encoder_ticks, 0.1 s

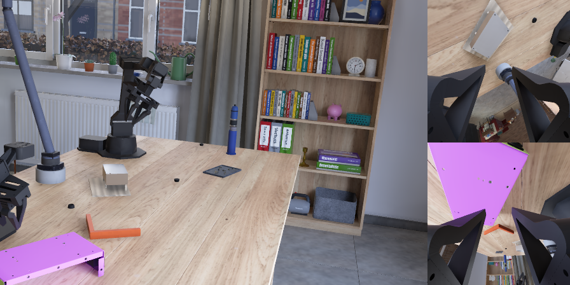R joints -49 0 111 20 85 47, 300 -641 893, 8 42 -90, -98 18 -1, 37. L joints 50 16 72 30 92 29, 262 68 995, -38 -31 -87, -29 -85 44, 38. Camera 897 -1465 1298, -21 95 -22, 97 23 7
1490,2053,3314,2275,3015,2578,37,2621,2228,2865,2385,3097,2377,38

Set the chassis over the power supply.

1382,2079,3315,2295,3008,2574,37,2621,2228,2865,2385,3097,2377,38
